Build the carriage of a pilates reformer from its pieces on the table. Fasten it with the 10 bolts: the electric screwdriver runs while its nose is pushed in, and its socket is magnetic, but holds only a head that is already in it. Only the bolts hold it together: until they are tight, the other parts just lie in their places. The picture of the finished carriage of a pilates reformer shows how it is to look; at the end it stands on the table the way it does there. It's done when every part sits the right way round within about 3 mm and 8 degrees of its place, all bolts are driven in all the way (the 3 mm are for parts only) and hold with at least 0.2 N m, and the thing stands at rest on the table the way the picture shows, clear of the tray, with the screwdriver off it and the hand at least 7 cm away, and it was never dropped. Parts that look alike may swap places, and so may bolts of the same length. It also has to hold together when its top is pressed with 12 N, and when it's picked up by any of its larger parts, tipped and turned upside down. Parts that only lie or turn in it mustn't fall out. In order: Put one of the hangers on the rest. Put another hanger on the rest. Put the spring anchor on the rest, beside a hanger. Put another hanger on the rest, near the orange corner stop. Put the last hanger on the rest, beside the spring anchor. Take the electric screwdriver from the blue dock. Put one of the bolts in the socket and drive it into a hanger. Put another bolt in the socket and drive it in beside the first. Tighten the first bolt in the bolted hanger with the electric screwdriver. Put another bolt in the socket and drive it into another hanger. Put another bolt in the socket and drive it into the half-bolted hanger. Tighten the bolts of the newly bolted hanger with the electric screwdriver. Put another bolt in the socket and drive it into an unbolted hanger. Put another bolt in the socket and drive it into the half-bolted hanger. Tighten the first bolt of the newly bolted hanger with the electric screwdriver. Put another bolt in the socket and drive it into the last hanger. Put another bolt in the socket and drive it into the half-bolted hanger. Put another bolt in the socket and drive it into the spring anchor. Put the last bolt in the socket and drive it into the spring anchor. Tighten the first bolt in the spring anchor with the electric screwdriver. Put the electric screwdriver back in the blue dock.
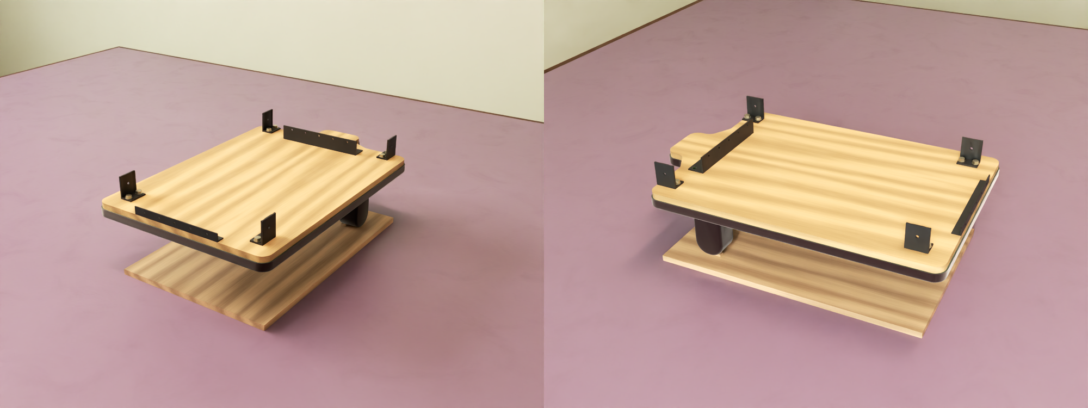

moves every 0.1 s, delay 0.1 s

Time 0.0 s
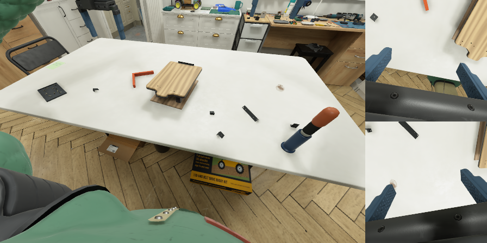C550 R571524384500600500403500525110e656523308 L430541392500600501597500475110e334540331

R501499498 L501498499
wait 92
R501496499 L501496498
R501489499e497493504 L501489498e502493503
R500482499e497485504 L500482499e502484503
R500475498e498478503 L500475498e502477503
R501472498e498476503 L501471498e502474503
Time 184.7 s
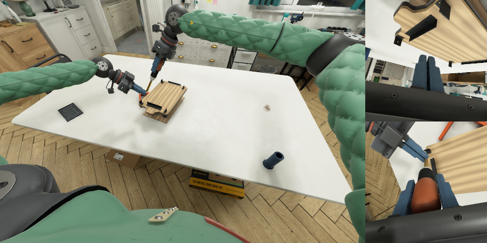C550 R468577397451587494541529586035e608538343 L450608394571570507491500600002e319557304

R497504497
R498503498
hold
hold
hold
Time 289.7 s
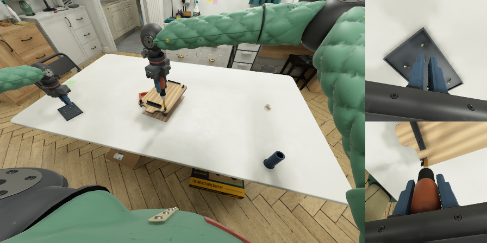C550 R475593383503600498552500586035e593519346 L319641410500600500600500501008e313548288

hold
R502499499
R502499499499501500500
hold
R501503498
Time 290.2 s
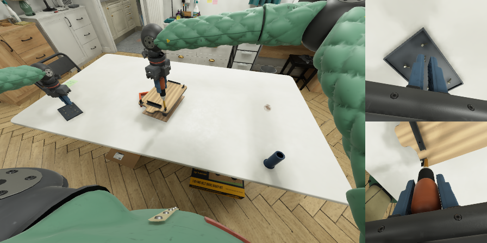C550 R475594383503600498553500585035e594520346 L319641410500600500600500501008e313549288

R500510498500501499500
R501510498
R501501499500501500500
R502496499
R502495499500501500500
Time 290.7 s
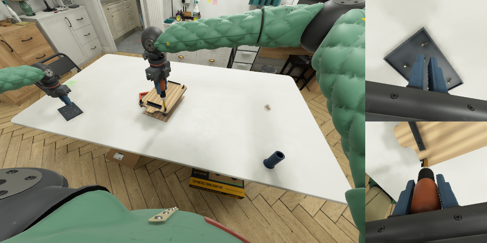C550 R475596383503600499554500584035e594520346 L319641410500600500600500501008e313549288

R501496499
R501497498500501499500
R500497498
hold
R501497499500501500500
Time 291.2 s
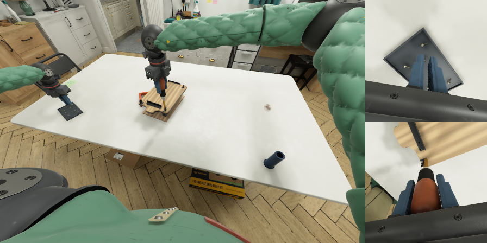C550 R475594382503600498556500583035e594520346 L319641410500600500600500501008e313548287

hold
R501497499500501500500
hold
hold
hold
